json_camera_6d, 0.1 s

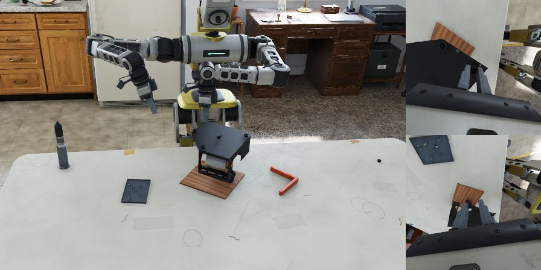R -190 -102 1669, 31 80 51, -13 -50 86, 24. L 11 -69 1776, -3 87 50, 13 -49 86, 15. Base. Camera 1037, 3 -87 -49
{"right": {"position": [-0.190, -0.102, 1.669], "rotation": [-0.941, 0.333, 0.053, -0.128, -0.498, 0.858], "gripper": 0.024}, "left": {"position": [0.011, -0.069, 1.776], "rotation": [-0.992, -0.085, 0.098, 0.127, -0.490, 0.862], "gripper": 0.015}, "base": [0.000, 0.000, 0.000]}

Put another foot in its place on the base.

{"right": {"position": [-0.190, -0.102, 1.669], "rotation": [-0.941, 0.334, 0.053, -0.128, -0.498, 0.858], "gripper": 0.024}, "left": {"position": [0.010, -0.061, 1.779], "rotation": [-0.992, -0.085, 0.097, 0.127, -0.490, 0.863], "gripper": 0.000}, "base": [0.000, 0.000, 0.000]}
